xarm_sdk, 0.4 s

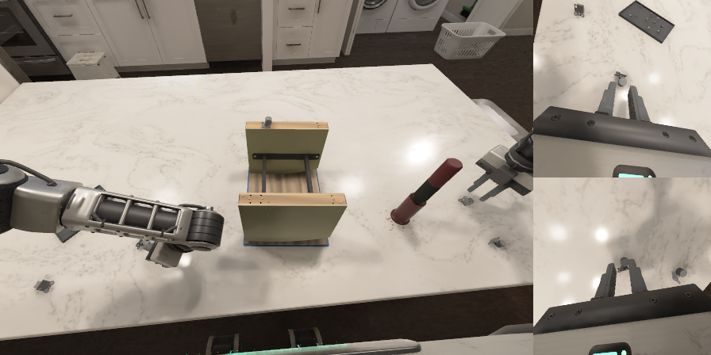R 404 -593 806, 0 0 -100, -90 -43 0, 22. L 330 246 797, 21 74 -65, 96 -27 0, 22. Base. Head -4 53. Camera 114 -5 1306, 60 -4 -80, -7 -100 0
right.set_servo_cartesian([403.5, -592.7, 806.4, -179.8, -0.1, -64.6])
right.set_gripper_position(172)
left.set_servo_cartesian([330.1, 245.9, 797.2, -179.9, -49.8, 74.2])
left.set_gripper_position(171)
base.move(0.0, 0.0, 0.0)
head.move(-3.9, 52.9)

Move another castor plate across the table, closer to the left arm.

right.set_servo_cartesian([402.3, -593.7, 798.7, -179.8, -0.1, -64.6])
left.set_servo_cartesian([330.0, 245.8, 797.2, -179.9, -49.8, 74.2])
base.move(-0.2, 0.0, 0.0)
head.move(-3.9, 52.8)
